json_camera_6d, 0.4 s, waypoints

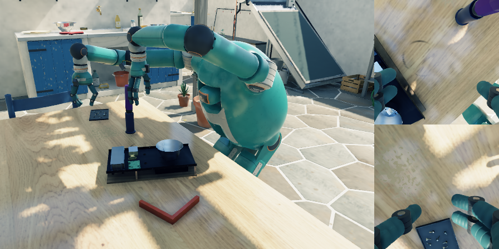R -470 -101 1381, -1 92 40, -100 -2 2, 36, tips 0 -27 146, 12 26 147, -12 26 147. L -185 -116 1205, -1 89 46, 35 -43 83, 98, tips 0 58 146, 12 -57 147, -12 -57 147. Base. Camera 590, 1 -92 -39
{"right": {"position": [-0.470, -0.101, 1.381], "rotation": [-0.031, 0.396, -0.918, -0.999, -0.024, 0.023], "gripper": 0.036, "thumb": [0.000, -0.027, 0.146], "index": [0.012, 0.026, 0.147], "middle": [-0.012, 0.026, 0.147]}, "left": {"position": [-0.185, -0.116, 1.205], "rotation": [-0.938, -0.167, 0.303, 0.346, -0.434, 0.832], "gripper": 0.098, "thumb": [0.000, 0.058, 0.146], "index": [0.012, -0.057, 0.147], "middle": [-0.012, -0.057, 0.147]}, "base": [0.000, 0.000, 0.000]}

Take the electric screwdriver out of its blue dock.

{"right": {"position": [-0.470, -0.101, 1.381], "rotation": [-0.031, 0.395, -0.918, -0.999, -0.024, 0.023], "gripper": 0.036, "thumb": [0.000, -0.027, 0.146], "index": [0.012, 0.026, 0.147], "middle": [-0.012, 0.026, 0.147]}, "left": {"position": [-0.227, -0.176, 1.259], "rotation": [-0.930, -0.159, 0.331, 0.367, -0.368, 0.854], "gripper": 0.072, "thumb": [0.000, 0.048, 0.146], "index": [0.012, -0.038, 0.147], "middle": [-0.012, -0.038, 0.147]}, "base": [0.000, 0.000, 0.000]}
